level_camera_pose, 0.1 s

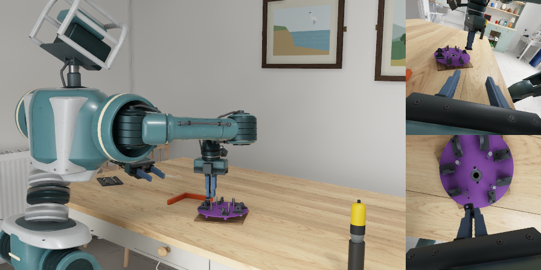R 28 442 1623, 0 100 0, 95 0 -32, 6. L -178 419 1775, 70 26 -66, -68 -1 -73, 54. Base. Camera 543, 0 14 99, 100 0 0
R507610656500600500595500468006 L455605694570526434432499427054 B500500500

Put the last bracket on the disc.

R507613656500600499595500467000
